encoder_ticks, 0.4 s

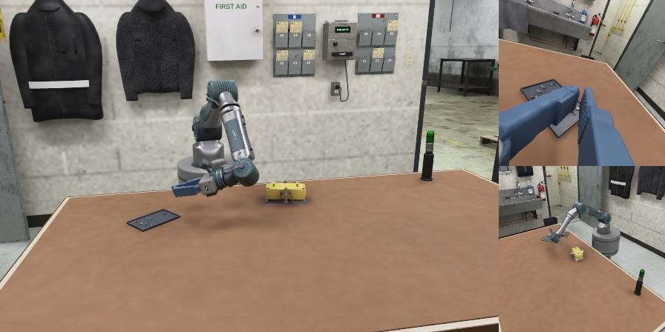R joints -38 55 76 -63 95 -44, 620 178 91, 25 -93 -27, -97 -26 1, 6. Torso joints 17. Base. Camera 1722 885 550, -89 -36 -28, -36 93 -2
1618,2678,2913,1333,3134,1544,6,17,0,0,2048

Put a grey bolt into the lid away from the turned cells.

1503,2632,3018,1328,3118,1578,0,17,0,0,2048
